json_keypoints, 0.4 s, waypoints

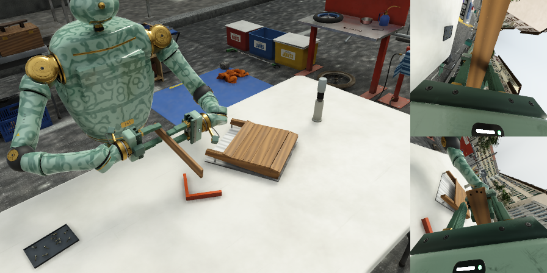R 450 -13 241, 0 100 1, 18 -1 98, 56. L 494 11 233, 1 -100 0, 18 0 98, 38. Base. Camera 1346 -452 893, -67 48 -57, 61 79 -6
{"right": {"points": [450.4, -132.8, 240.1, 443.4, -12.6, 203.5, 457.1, -13.0, 278.2]}, "left": {"points": [492.9, 131.3, 233.6, 499.5, 11.3, 261.7, 488.9, 11.4, 204.8]}, "base": [0.0, 0.0, 0.000]}

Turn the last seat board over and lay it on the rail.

{"right": {"points": [449.4, -144.8, 240.9, 442.7, -24.8, 203.5, 456.0, -24.8, 278.3]}, "left": {"points": [492.9, 131.4, 233.6, 498.7, 11.4, 257.0, 489.9, 11.4, 209.9]}}
